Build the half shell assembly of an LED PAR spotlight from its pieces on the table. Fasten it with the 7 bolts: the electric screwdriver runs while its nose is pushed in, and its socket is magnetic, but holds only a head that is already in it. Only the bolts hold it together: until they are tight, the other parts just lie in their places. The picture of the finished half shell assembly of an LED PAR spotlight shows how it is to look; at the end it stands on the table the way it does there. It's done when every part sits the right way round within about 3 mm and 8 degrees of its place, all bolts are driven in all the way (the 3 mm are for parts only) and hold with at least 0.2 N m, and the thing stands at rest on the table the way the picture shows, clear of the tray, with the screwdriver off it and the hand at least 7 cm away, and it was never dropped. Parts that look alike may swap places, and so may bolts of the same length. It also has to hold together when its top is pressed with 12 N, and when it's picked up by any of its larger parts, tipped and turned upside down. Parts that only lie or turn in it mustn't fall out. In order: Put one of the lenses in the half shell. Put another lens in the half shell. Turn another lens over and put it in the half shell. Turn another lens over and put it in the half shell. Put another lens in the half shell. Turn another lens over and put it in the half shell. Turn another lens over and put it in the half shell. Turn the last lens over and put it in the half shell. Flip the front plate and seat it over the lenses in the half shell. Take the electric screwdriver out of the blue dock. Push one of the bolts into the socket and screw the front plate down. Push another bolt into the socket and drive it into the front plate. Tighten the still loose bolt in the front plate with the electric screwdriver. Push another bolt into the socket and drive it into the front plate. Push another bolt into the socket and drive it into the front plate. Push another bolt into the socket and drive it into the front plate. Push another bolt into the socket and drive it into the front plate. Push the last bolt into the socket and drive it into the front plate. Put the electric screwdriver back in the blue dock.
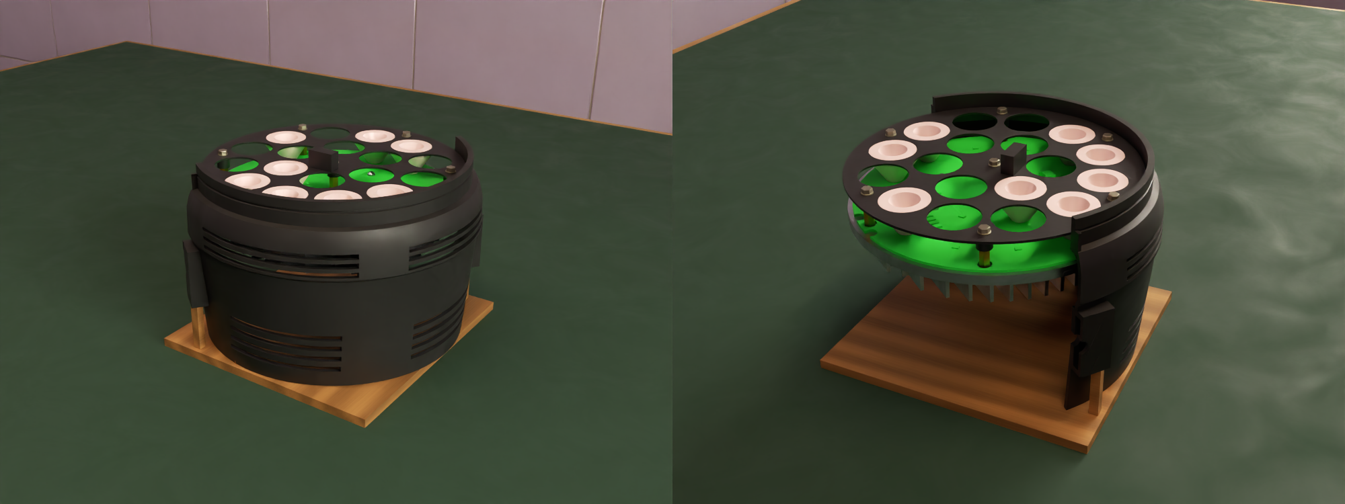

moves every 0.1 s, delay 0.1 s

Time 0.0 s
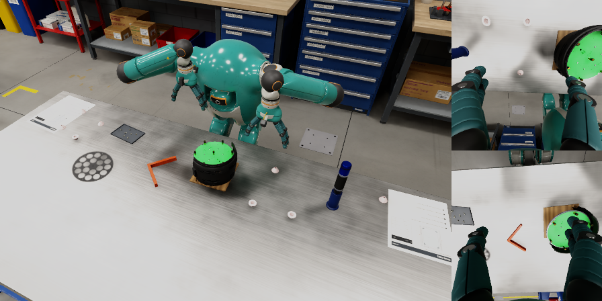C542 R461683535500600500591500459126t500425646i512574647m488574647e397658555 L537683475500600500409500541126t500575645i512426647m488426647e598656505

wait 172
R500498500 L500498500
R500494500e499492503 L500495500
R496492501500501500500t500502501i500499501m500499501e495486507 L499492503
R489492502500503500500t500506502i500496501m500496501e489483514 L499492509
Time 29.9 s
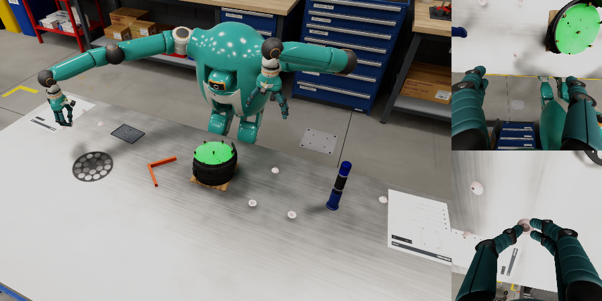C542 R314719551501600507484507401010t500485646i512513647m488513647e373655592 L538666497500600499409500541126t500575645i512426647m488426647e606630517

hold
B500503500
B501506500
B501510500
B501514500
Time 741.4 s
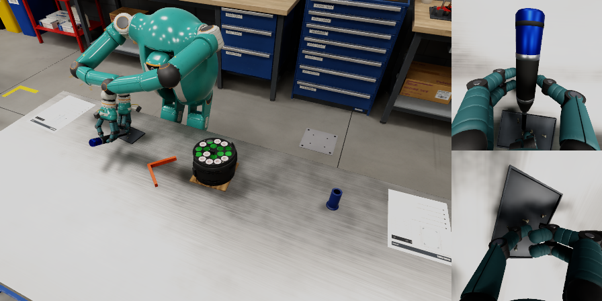C542 R376743562495594467488467406000t500500645i512511608m488511609e315689620 L363726528480589460409499542028t500523645i512477646m488477646e444651533

R504501495
R503498496
R501496499
R500493503
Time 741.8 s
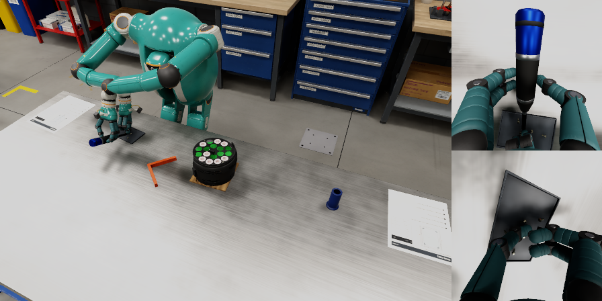C542 R377742561496594467488467406000t500500645i512511608m488511609e316690618 L363726528480589460409499542028t500523645i512477646m488477646e444651533

R500491508
R503491516
R506494522
R507496522
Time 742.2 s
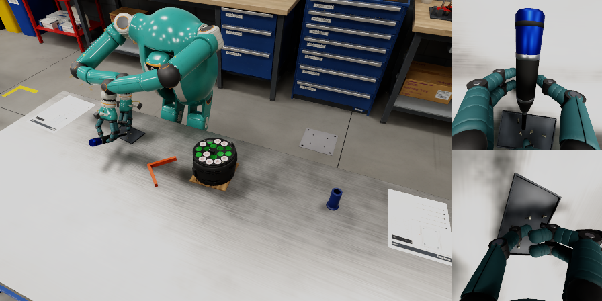C542 R378739567496594467488467406000t500500645i512511608m488511609e315690620 L363726528480589460409499542028t500523645i512477646m488477646e444651533

R506497517
R503499509
hold
R500500500
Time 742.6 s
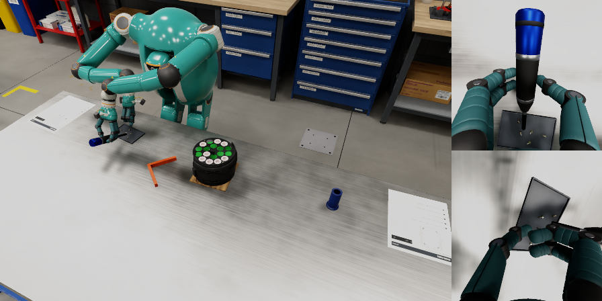C542 R380738571495594467488467406000t500500645i512511608m488511609e315691621 L363726528480589460409499542028t500523645i512477646m488477646e444651533

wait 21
R500500499 L501499500
R501503493 L504499500500497500500
R502507488501499500500 L507500499500494500500
R503509486 L511501499500492499500
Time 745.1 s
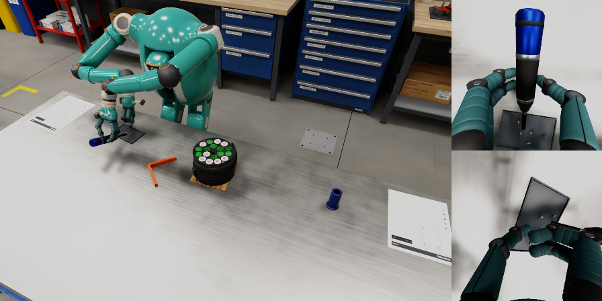C542 R380739569495594467488467406000t500500645i512511608m488511609e316691620 L364726528482589459408499539028t500523645i512477646m488477646e444651533

R502509487e504499493 L513501499500491499500
R501507491 L514501499500490500500
R500505496 L514500498499489500500
L514501498499489499500
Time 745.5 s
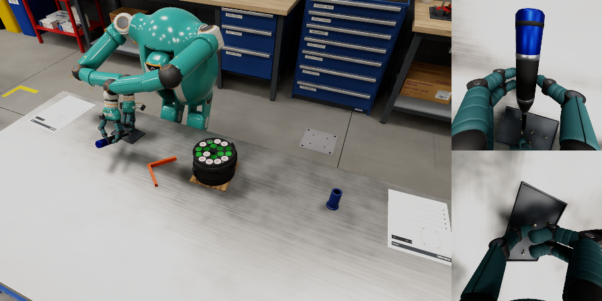C542 R381743565496595468488468406000t500500645i512511608m488511609e317691618 L370727527488589457404500526028t500523645i512477646m488477646e446652533

L513501499499490500500
L511502500500493500500
R500500500 L507502501500496500500
L503502502
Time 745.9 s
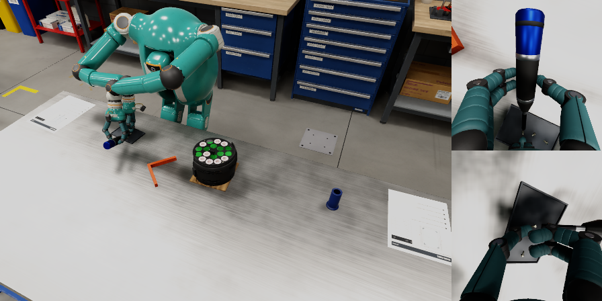C542 R381743565496595468488468406000t500500645i512511608m488511609e317691618 L375728527494589455401500514028t500523645i512477646m488477646e447652532

L501502502
hold
hold
L500499500500499500500
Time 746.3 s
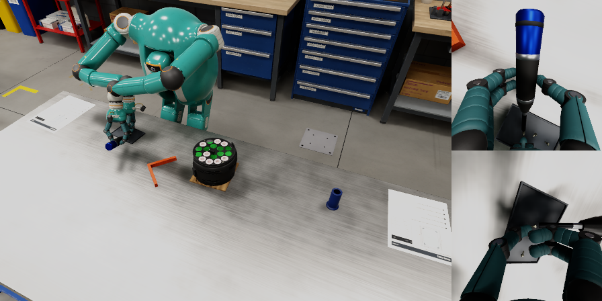C542 R381743565496595468488468406000t500500645i512511608m488511609e317691618 L376729527494589455401500513028t500523645i512477646m488477646e447653532

hold
hold
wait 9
L500499502
R500500499 L500499503
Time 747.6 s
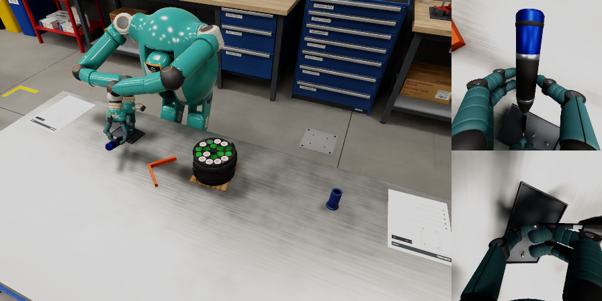C542 R381743565496595468488468406000t500500645i512511608m488511609e317691618 L376729528494589455401500512028t500523645i512477646m488477646e447653532

L500499503i500519493
R499500499 L501499502
L500499502
L500499501
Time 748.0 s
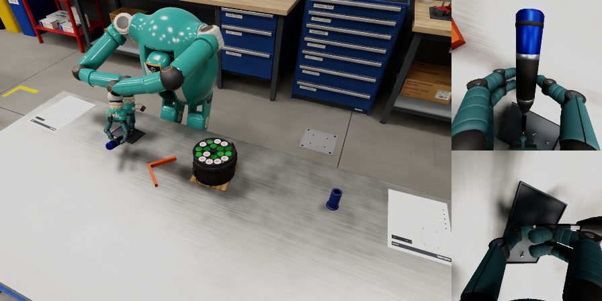C542 R380743564496595468488468406000t500500645i512511608m488511609e317691618 L376729528494589455401500512028t500523645i512477646m488477646e446653532

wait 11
R500499499
hold
R500500498
hold
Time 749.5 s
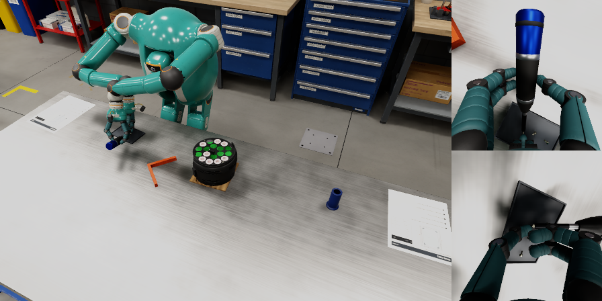C542 R380743564496595468488468406000t500500645i512511608m488511609e317691618 L376729529494589455401500512028t500523645i512477646m488477646e446653532

R500500498
hold
hold
R500500499
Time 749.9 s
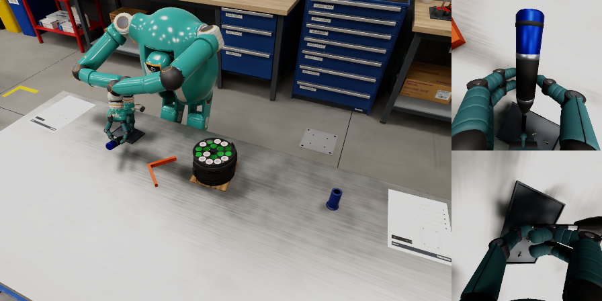C542 R380743563496595468488468406000t500500645i512511608m488511609e317691618 L376729529494589455401500512028t500523645i512477646m488477646e446653532

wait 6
R500500499t500501500
hold
hold
R500500500t500501500
Re514530518
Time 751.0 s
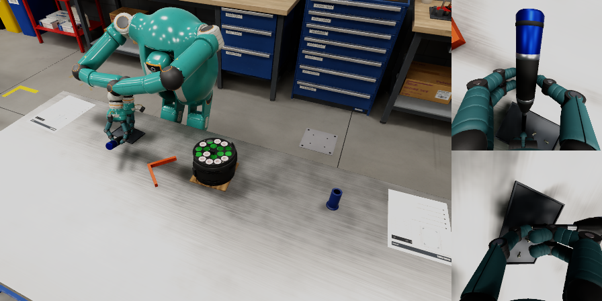C542 R380743563496595468488468406000t500500646i512511608m488511609e317691617 L376729528494589455401500512028t500523645i512477646m488477646e446653532

hold
hold
L501498500500503505500
R500500499 L502499500501506510500
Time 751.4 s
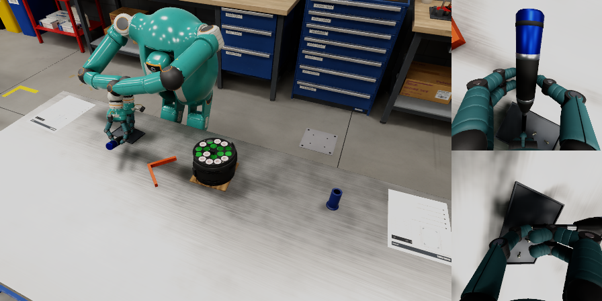C542 R380743563496595468489468406000t500500646i512511608m488511609e321698622 L376729529493589455401499513028t500523645i512477646m488477646e448653531

L503500500502507513500
R500500500 L502499500502507514500e528501489
Rt500502499 L502500500502507514500
L502500500502507514500
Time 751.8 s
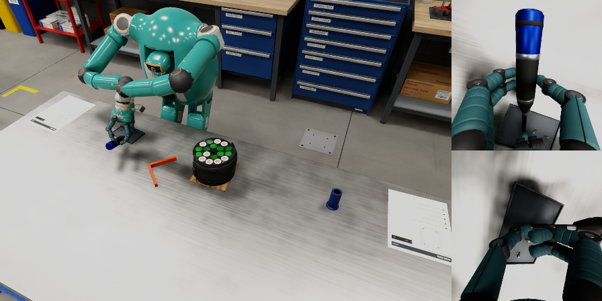C542 R380743563496595468489468406000t500499646i512511608m488511609e321698622 L376729528472587459405480523028t500523645i512477646m488478646e460654527

L502500500502507514500
Rt500502499 L502500500502507513500
L502500499501507513500
L503500499501507514500
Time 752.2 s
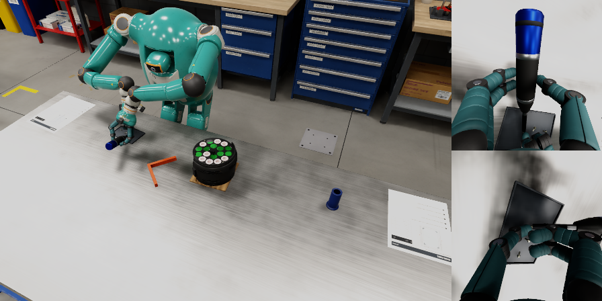C542 R380743563496595468488468406000t500500646i512511608m488511609e321698622 L376730528451580465413461531028t500523645i512477646m488478646e473659525

Rt500502498 L503500499502507514500
L502500499502507514500
L501499500501505509500
hold
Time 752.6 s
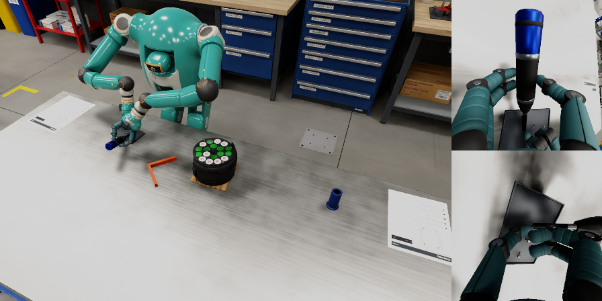C542 R380743563496595468488468406000t500500645i512511608m488511609e321698622 L377730528433569473426444538028t500523645i512477646m488478646e484664525

R500500500 L500499501
Rt500500501
Rt500499501 L500500500500500501500
hold
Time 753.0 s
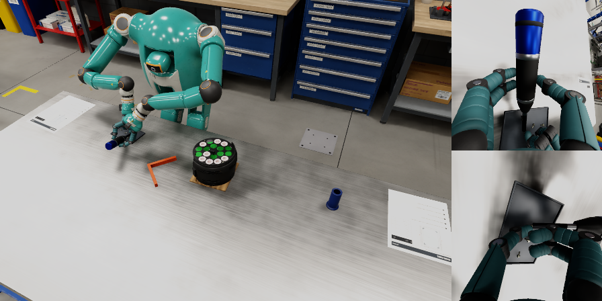C542 R380743563496595468488468406000t500502644i512511608m488511609e321698622 L377730528432568473427443539028t500523645i512477646m488477646e485665525

R500501499t500498501 L501499500500500500500
hold
R500501500t500498502
R500501500t500498502
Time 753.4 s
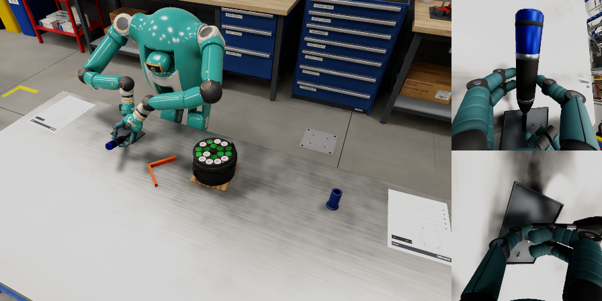C542 R380743562496595468488468406000t500501645i512511608m488511609e321698622 L377730528432568473428443539028t500523645i512477646m488478646e485665525

hold
Rt500497502
hold
R500500500t500496502
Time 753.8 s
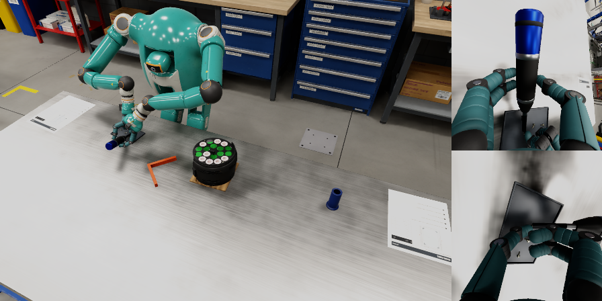C542 R380743563496595468488468406000t500501645i512511608m488511609e321698622 L377730528432568473428443539028t500523645i512477646m488478646e485665525

R500499502
R500496505 L500498500e498495499
R501493508500501499500t500499500 L499496498
R501492512t500502499 L499494496499498496500
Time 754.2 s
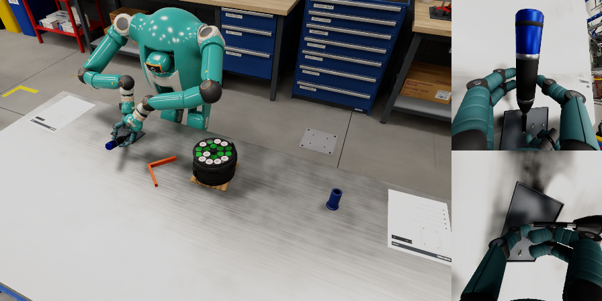C542 R381741564496595468488468406000t500498647i512511608m488511609e320698622 L377729528432568473428443539028t500523645i512477646m488477646e484663525

R500494516 L499494495499496492500
R499495515 L497493495498493487500
R499496512 L496494494497490482500
R499497507 L496494495497489479500
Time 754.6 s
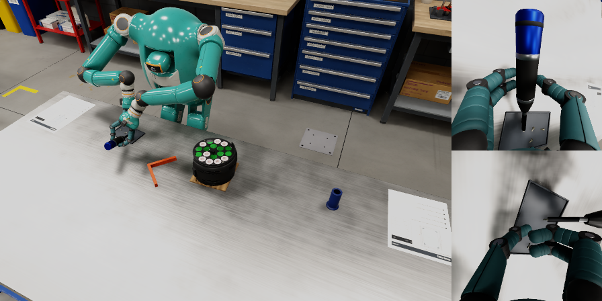C542 R380739570496595468487468406000t500500646i512511608m488511609e319698625 L376727525449578465415458532028t500523645i512477646m488477646e473656524

L496494495497489479500
L496493495497490479500
L497493495498490479500e455484514
L497494496498491483500
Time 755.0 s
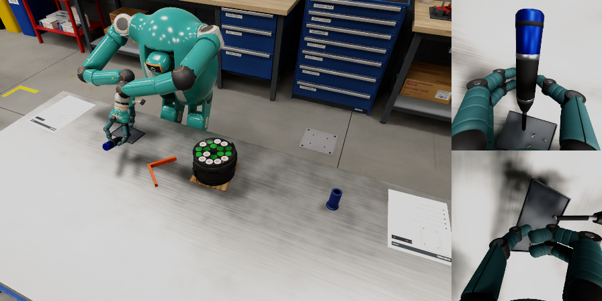C542 R380738571496595468487468406000t500500646i512511608m488511609e319698626 L375725523481588457403488519028t500523645i512477646m488477646e454649528

L498496498498493488500
L499498499499496493500
hold
L500498500
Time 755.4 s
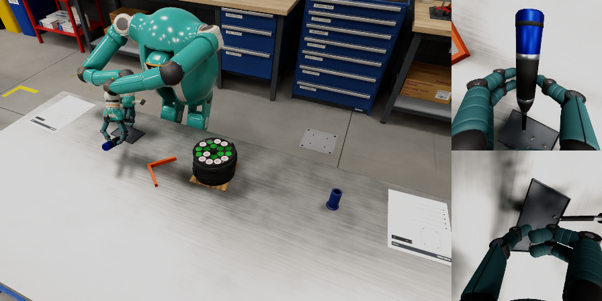C542 R380738571496595468487468406000t500500646i512511608m488511609e319698626 L375725522495589455401501512028t500523645i512477646m488477646e446647532

hold
hold
hold
hold
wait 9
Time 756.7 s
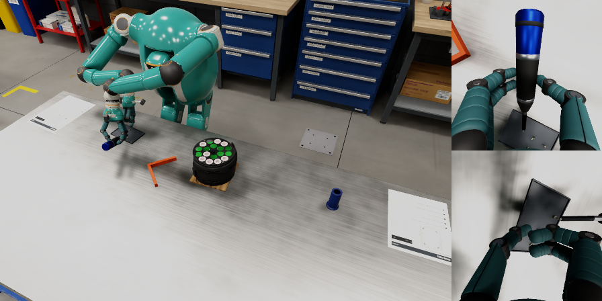C542 R380738571496595468487468406000t500500646i512511608m488511609e319698626 L375724522495589455401500512028t500523645i512477646m488477646e447647532

hold
hold
hold
hold
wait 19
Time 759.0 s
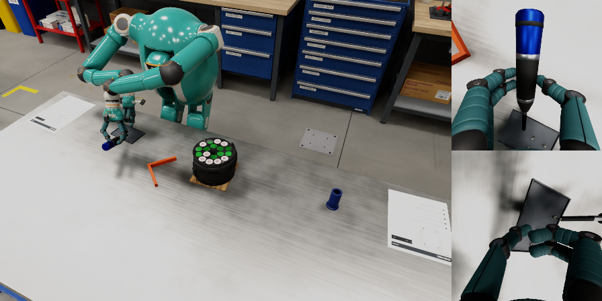C542 R380738571496595468487468406000t500500646i512511608m488511609e319698626 L375724522495589455401500512028t500523645i512477646m488477646e447647532

hold
hold
hold
hold
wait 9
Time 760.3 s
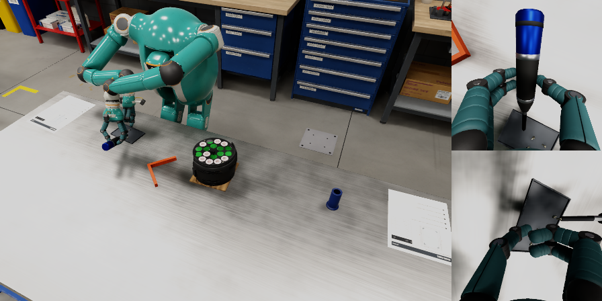C542 R380738571496595468487468406000t500500646i512511608m488511609e319698626 L375724522495589455401500512028t500523645i512477646m488477646e447647532

hold
hold
hold
hold
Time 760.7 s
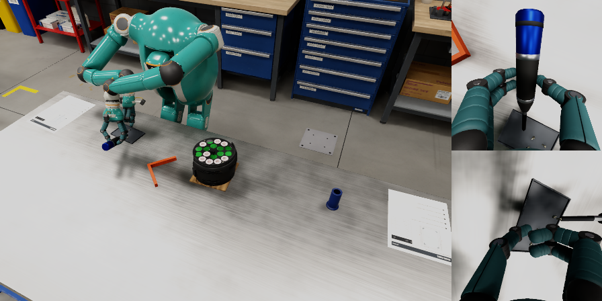C542 R380738571496595468487468406000t500500646i512511608m488511609e319698626 L375724522495589455401500512028t500523645i512477646m488477646e447647532

hold
hold
hold
hold
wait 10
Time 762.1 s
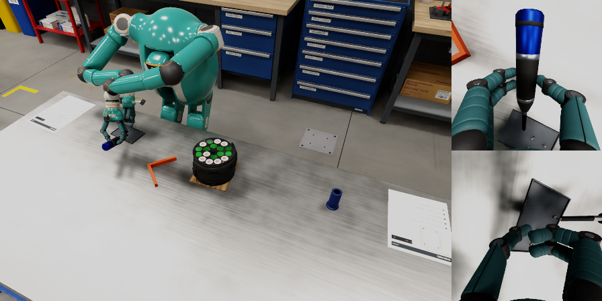C542 R380738571496595468487468406000t500500646i512511608m488511609e319698626 L375724522495589455401500512028t500523645i512477646m488477646e447647532

hold
hold
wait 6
L501497501
L502496503501500500500
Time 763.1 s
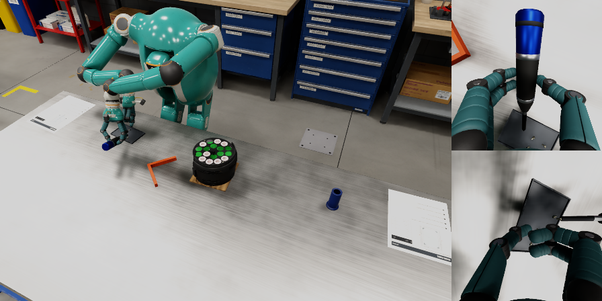C542 R380738571496595468487468406000t500500646i512511608m488511609e319698626 L375724522495589455401500512028t500523645i512477646m488477646e447647531

L507497508504500499500
L513502514507500499500
L521509521510500498500
L528515528513500498500
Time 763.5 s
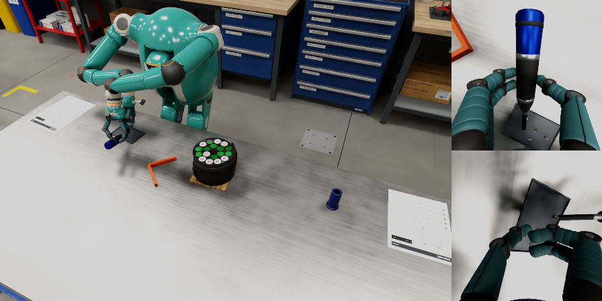C542 R380738571496595468487468406000t500500646i512511608m488511609e319698626 L379725526495592461401500512028t500523645i512477646m488477646e451648530

L533517533515500498500
L535515534515500498500
L536512532515500498500
L536510530514500498500e528506493
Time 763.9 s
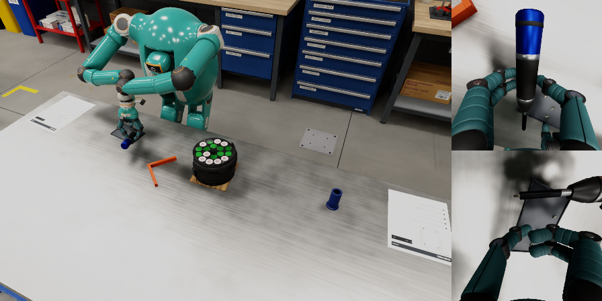C542 R380738571496595468487468406000t500500646i512511608m488511609e319698626 L393732541498598482401500513028t500523645i512477646m488477646e463653526

L530509526511500499500
L523509520509500499500
L514510511
L507511505502500499500
